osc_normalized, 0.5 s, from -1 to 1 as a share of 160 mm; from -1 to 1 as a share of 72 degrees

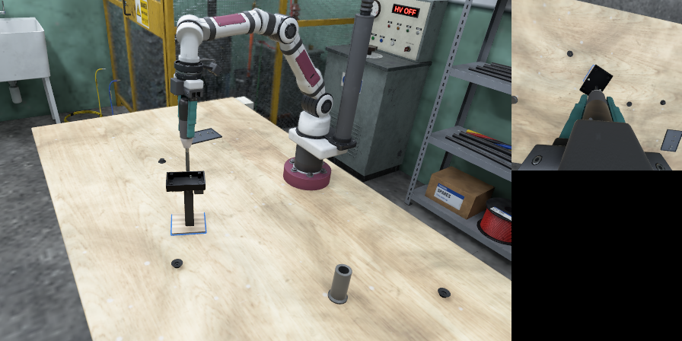R 477 44 302, 8 2 -100, 10 -99 -1, 36. Camera 830 913 728, -48 -72 -50, -85 52 6

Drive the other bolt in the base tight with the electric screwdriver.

[-0.042, -0.066, 0.015, 0.000, 0.000, 0.000, 1.00]
